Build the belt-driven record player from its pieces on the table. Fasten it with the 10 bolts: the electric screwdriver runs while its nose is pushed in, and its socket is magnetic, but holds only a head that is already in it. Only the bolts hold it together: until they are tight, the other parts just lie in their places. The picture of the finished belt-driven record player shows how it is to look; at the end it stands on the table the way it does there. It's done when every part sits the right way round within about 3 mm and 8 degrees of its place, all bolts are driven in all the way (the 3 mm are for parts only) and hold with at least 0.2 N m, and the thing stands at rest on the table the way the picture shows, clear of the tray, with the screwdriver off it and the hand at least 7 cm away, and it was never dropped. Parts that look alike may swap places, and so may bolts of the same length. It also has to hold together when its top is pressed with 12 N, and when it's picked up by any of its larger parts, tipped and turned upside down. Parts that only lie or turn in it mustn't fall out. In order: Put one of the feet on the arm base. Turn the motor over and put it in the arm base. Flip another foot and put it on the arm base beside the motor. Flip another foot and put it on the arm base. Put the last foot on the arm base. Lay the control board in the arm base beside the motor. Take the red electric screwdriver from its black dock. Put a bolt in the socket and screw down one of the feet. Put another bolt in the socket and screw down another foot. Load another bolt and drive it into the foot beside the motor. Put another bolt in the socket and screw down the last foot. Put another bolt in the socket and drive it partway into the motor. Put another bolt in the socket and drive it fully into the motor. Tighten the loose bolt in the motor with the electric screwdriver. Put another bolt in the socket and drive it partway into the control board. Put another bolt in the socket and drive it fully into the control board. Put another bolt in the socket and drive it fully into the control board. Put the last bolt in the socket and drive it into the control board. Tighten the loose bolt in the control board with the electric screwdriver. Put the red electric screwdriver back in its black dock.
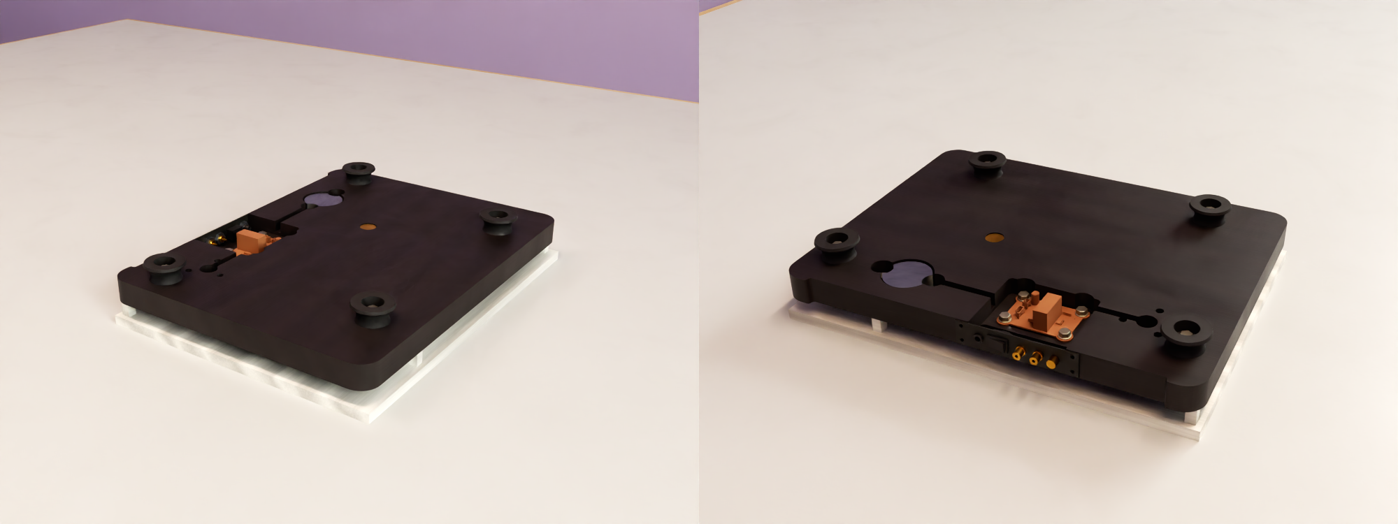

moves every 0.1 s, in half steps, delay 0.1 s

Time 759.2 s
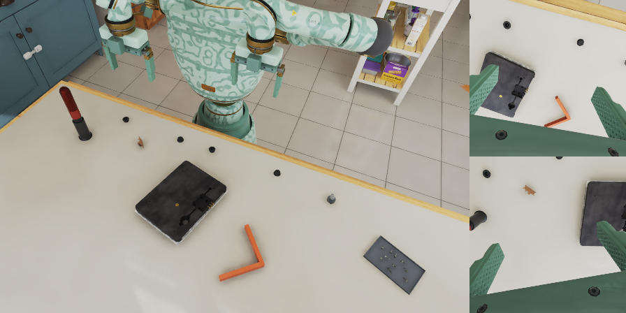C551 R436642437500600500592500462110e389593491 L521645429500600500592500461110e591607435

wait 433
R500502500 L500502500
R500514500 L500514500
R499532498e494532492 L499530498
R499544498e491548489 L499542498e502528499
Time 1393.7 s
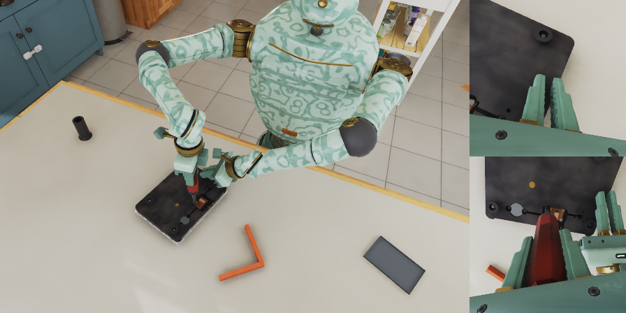C551 R479688382499600500521500598029e449636448 L483720410428563529538501592008e580641383

hold
R500508500
hold
hold
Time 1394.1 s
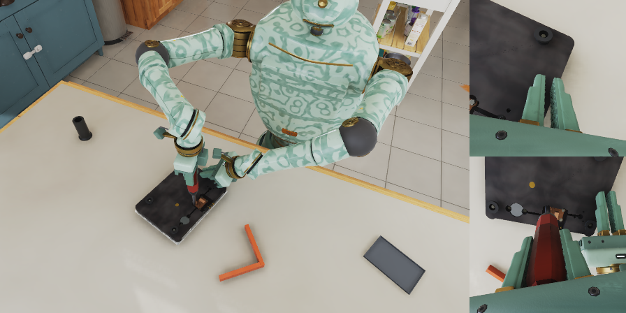C551 R479688382499600500521500598029e449636448 L484720410428563529538501592008e580641383

R501510502
hold
hold
hold
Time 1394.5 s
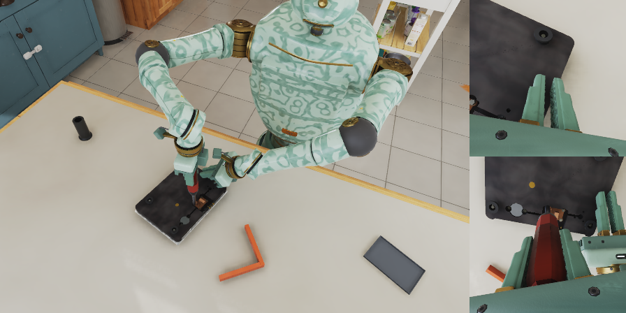C551 R479688382499600500521500598029e449636448 L484720410428563529538501592008e580641383

hold
hold
hold
hold
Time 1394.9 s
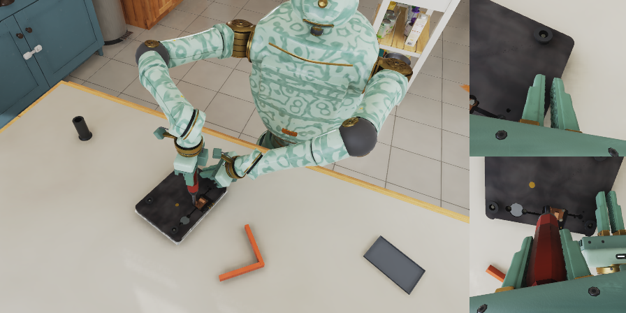C551 R479688382499600500521500598029e449636448 L484720410428563529538501592008e580641383

hold
hold
hold
hold
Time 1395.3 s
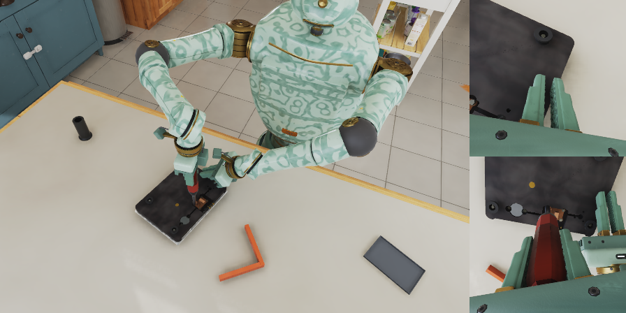C551 R479688382499600500521500598029e449636448 L484720410428563529538501592008e580641383

hold
hold
R500508500
R500504500
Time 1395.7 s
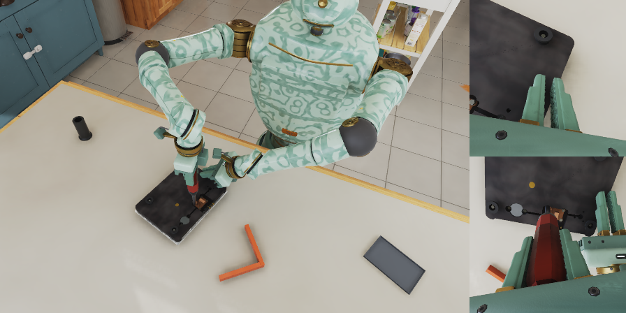C551 R479688382499600500521500598029e449636448 L484720410428563529538501592008e580641383

R500498500
R501492502
R501486502
R500474500
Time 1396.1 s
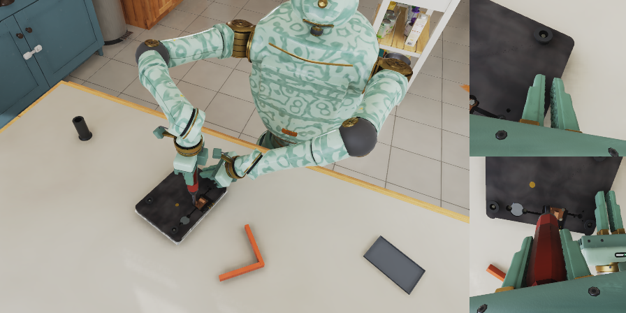C551 R479687382500600500521500598029e449635448 L483720410428563529538501592008e580641383

R500460500 L503500503
R502452499 L507482501
R501446502 L517462495498500496500
R496440506 L538448488500498494500
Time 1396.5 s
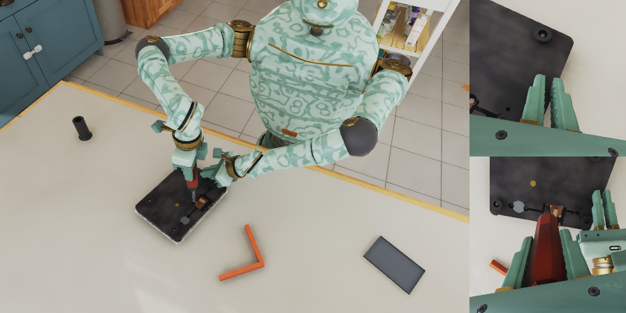C551 R479679382500600501521499598029e450630448 L484717409429564529538500592008e581636382

R490440513 L562448483500498489500
R480446519 L583462475498496486500
R468458526 L594474472497496482500
R458470535 L603480471498496479500
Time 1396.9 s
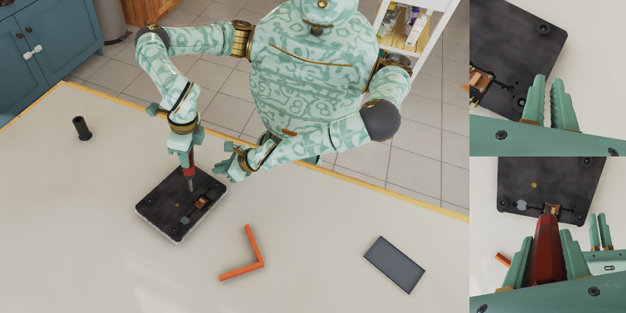C551 R474666386500600500521500598029e449624452 L502707404435571526535498594008e591619382

R454478541 L604482470497496477500
R452486541 L606486469497496477500
R451492540 L604488470498494479500
R456492535 L593488473497494482500e539444525
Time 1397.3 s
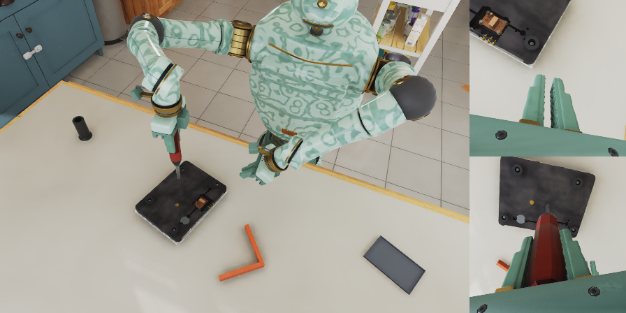C551 R464663394500600500521500598029e443623462 L524704397445581522531495595008e603606384

R462494533 L583486475497496482500e536454524
R460494534 L583486476497496482500e558472509
R458494535 L592488477496496480500e580488495
R456492535 L598486475496496480500e593498494
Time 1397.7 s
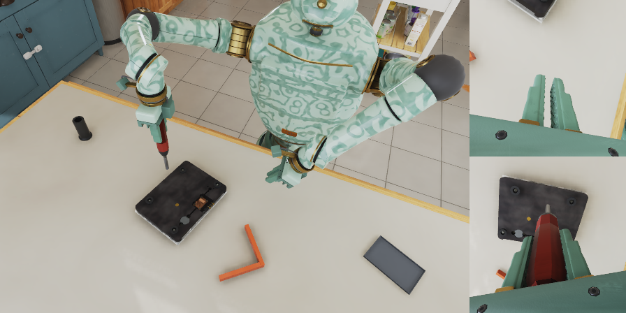C551 R454663402500600500521500598029e440623471 L542701392455588518527494596008e616599387

R453492539 L603486471496494480500e604508496
R450496542 L607486466495492478500e611516502
R449496543 L609482466493492479500e610518509
R449496545 L608482468493494479500e606524515
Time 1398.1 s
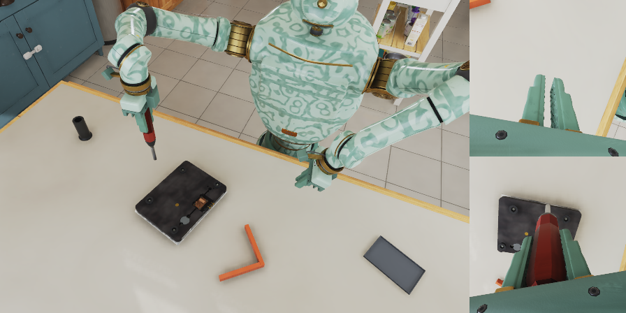C551 R445662409500600500521500598029e437624480 L562698386466593514522494597008e640602387

R451496544 L608484468493494479500e600532517
R450500540 L608484468495492476500e596540523
R450496540 L610482468495492476500
R449496543 L610484468493494479500
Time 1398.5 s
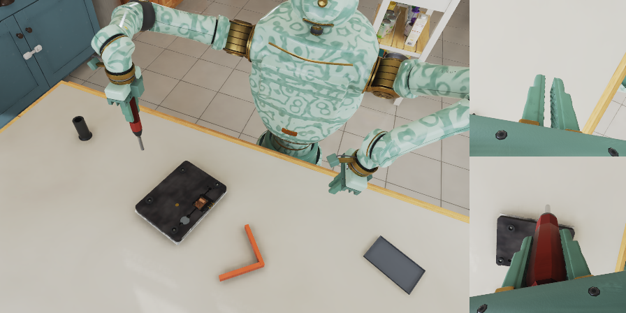C551 R434662418500600500521500598029e435626489 L585694379479597508516495599008e662609393

R447494546 L609482466493494479500
R447496546 L610484468493492477500
R448496541 L608484468493492479500
R447496539 L604484468495494483500
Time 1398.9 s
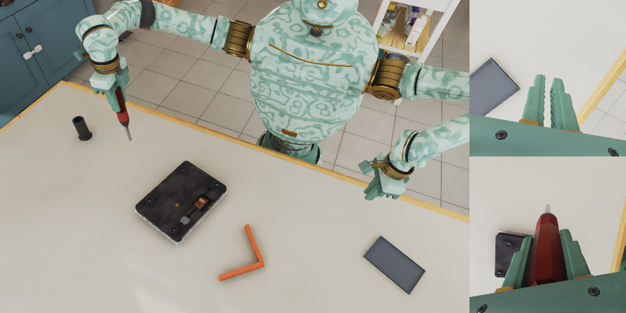C551 R422662428500600500521500598029e434628497 L608690372492600502510498599008e679622401

R448496541 L600484469496496486500
R450496540 L583486476e537568528
R453498539 L558490483
R461498531 L534494488
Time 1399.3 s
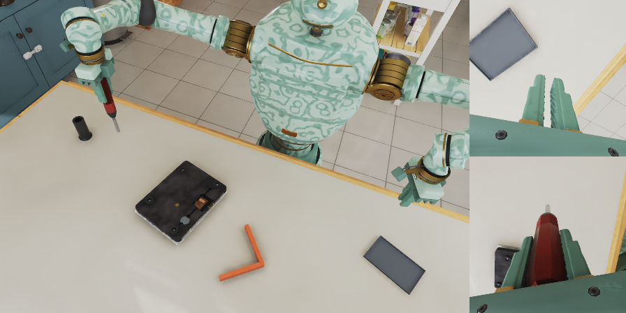C551 R410662437500600500521500598029e434630502 L628687365498600500508500600008e688636407

R473498520 L516496496498500496500
R488496512 L506500500
hold
R499494503
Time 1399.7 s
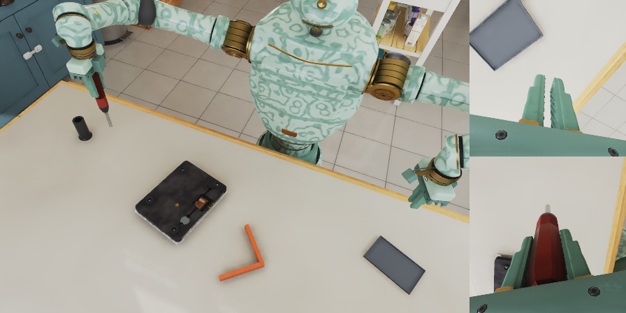C551 R406662440500600501521500598029e434630503 L630686365500600500508501600008e688637408

hold
hold
hold
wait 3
B500495500
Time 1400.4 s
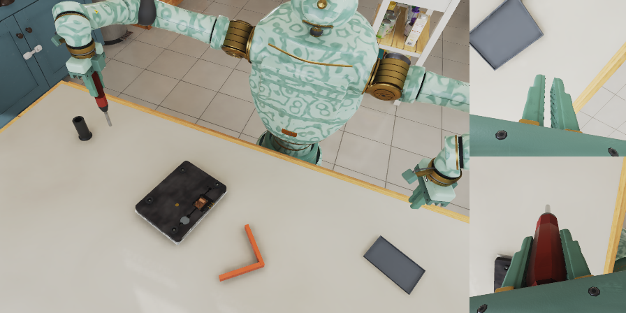C551 R406662441500600501521499598029e434630503 L630686365500600500508500600008e688637408

B499484500
B499471500
B499461500
B499455500
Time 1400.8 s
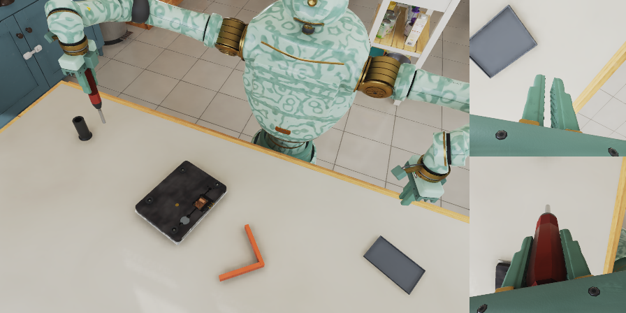C551 R393662446500600501521499598029e424630508 L617686370500600500508500600008e678637412

B498451500
L503498501 B498452499
B498457499
B499465500
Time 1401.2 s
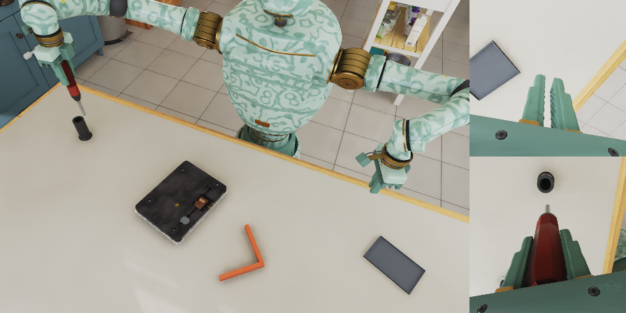C551 R375662455500600500522500598029e406630516 L599686379500600499508501600008e659637421

B500477500
B500490500
hold
hold
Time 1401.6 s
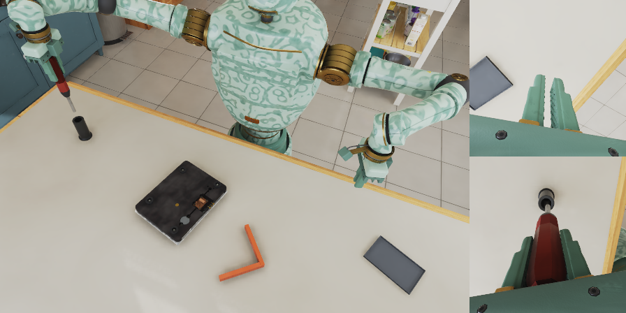C551 R372662456500600501521499598029e400630519 L596686380500600500508500600008e654637423

hold
hold
hold
hold
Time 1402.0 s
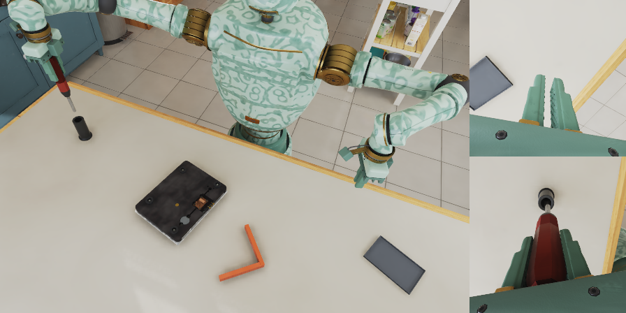C551 R372662456500600501522499598029e400630519 L595686380500600500508500600008e654637423

hold
hold
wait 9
R500502500
R502510499
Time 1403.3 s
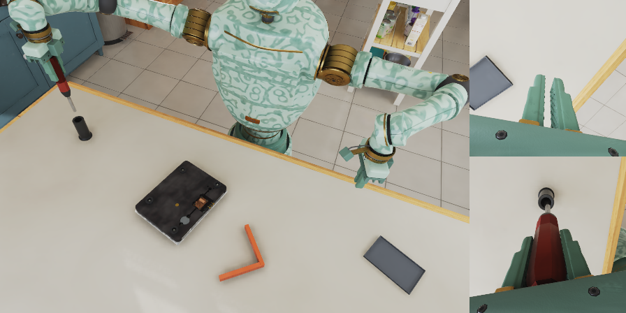C551 R372662456500600501521500598029e400630519 L596686380500600500508500600008e654637423

R502526499
R500540500
R500552500
R499554498
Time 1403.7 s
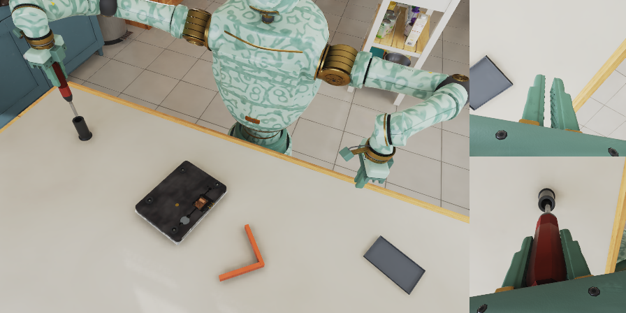C551 R371671456500600501522499598029e400634520 L596686380500600500508500600008e654637423

R502550499
R503548501
R503550501
R502550499
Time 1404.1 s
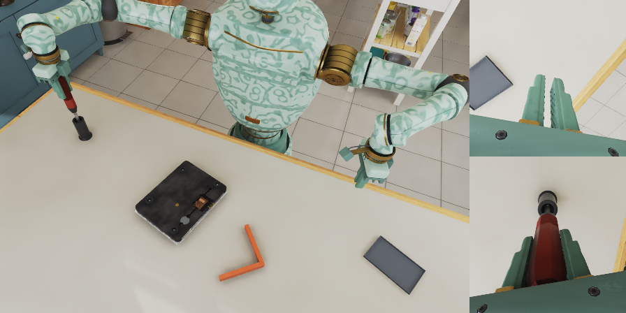C551 R372681455500600501521499598029e399639521 L596686380500600500508500600008e654637423

R502538499
R501520502
R501508502
R501502502
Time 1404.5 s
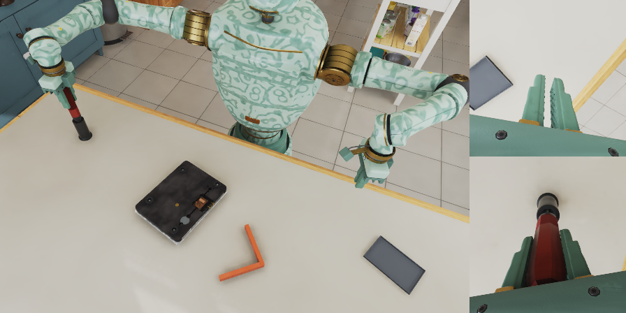C551 R372689455500600501521499598029e399640522 L596686380500600500508500600008e654637423

hold
hold
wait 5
R500498500
R498500501
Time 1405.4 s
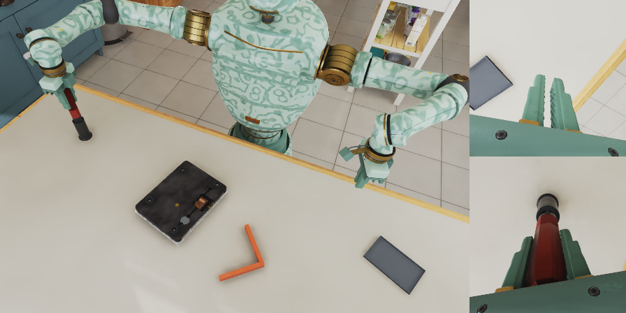C551 R371690455500600501521499598029e399640522 L596686380500600500508500600008e654637423

R499502503
R501502502
R503504501
R500504500
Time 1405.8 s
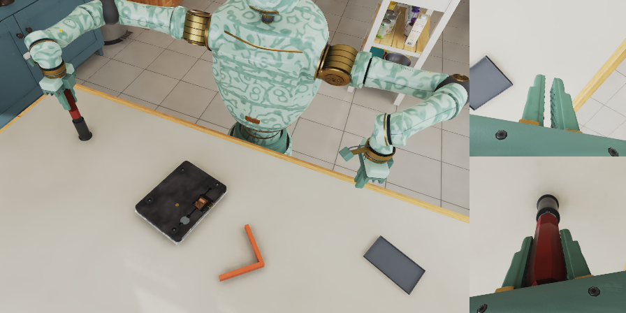C551 R371691455500600501521499598029e399641522 L596686380500600500508501600008e654637423

R500496500
hold
hold
hold
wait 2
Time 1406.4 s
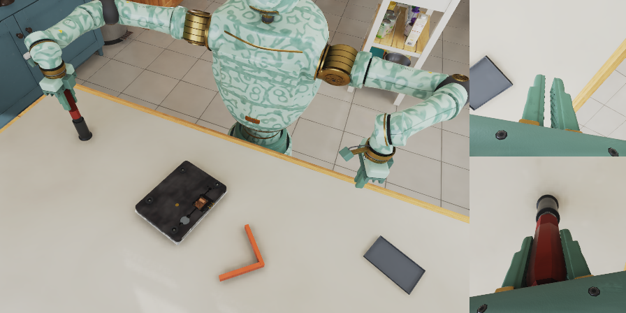C551 R371691455500600501521499598029e399641522 L596686380500600500508500600008e654637423

hold
hold
R502496499500500500522
R502498499
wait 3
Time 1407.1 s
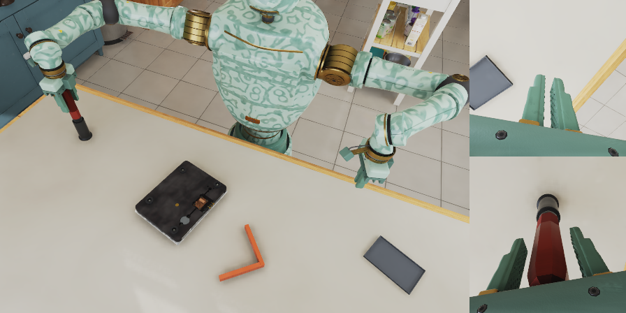C551 R371690455500600501521499598051e399641522 L596686380500600500508500600008e654637423

R501494502
R501484502
R501464502
R500446500
R500432500
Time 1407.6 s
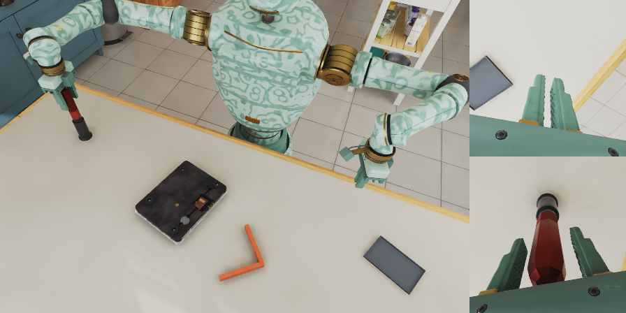C551 R371684455500600501521499598051e399639521 L596686380500600500508500600008e654637423

R501424502
R501426502
R500432500
R500448500500500500500
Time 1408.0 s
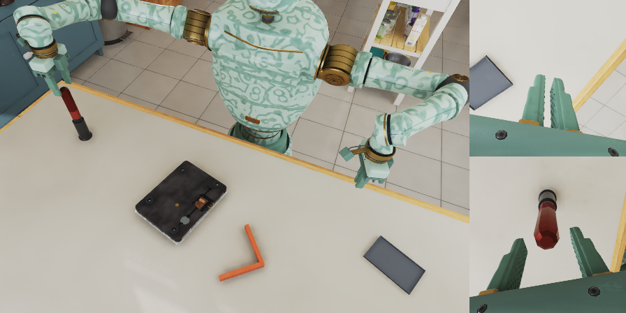C551 R371670455500600500521500598051e400634519 L596686380500600500508501600008e654637423

R501468502
R501484502
R500492500
hold
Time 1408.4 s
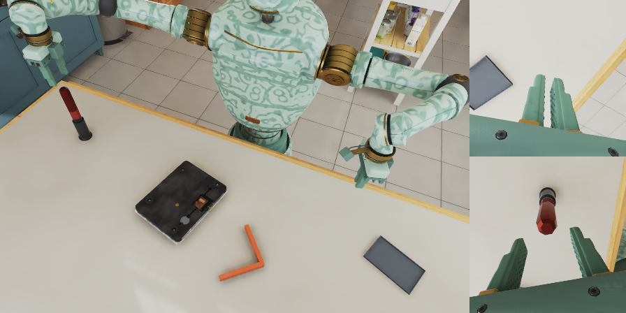C551 R371663455500600500522500598051e400631518 L596686380500600500508500600008e654637423

hold
hold
hold
hold
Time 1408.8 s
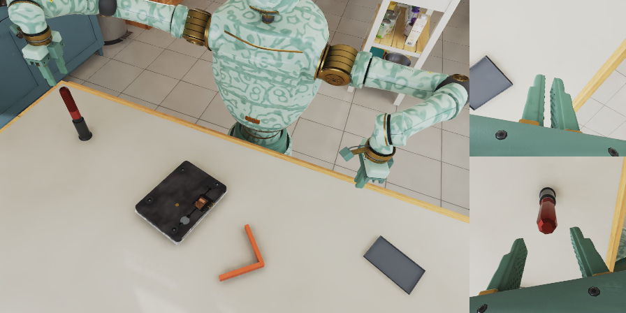C551 R371663455500600501522499598051e400631518 L596686380500600500508500600008e654637423

hold
hold
hold
hold
